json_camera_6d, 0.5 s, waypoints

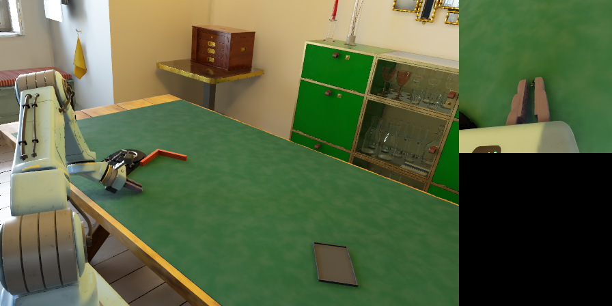R -301 117 1190, 78 44 45, 26 42 -87, 12. Base. Camera 640, 8 -91 -42
{"arm": {"position": [-0.301, 0.117, 1.190], "rotation": [0.572, -0.793, -0.210, 0.265, 0.421, -0.868], "gripper": 0.012}, "base": [0.000, 0.000, 0.000]}

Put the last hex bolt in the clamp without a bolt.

{"arm": {"position": [-0.301, 0.119, 1.191], "rotation": [0.571, -0.794, -0.209, 0.270, 0.422, -0.866], "gripper": 0.000}, "base": [0.000, 0.000, 0.000]}
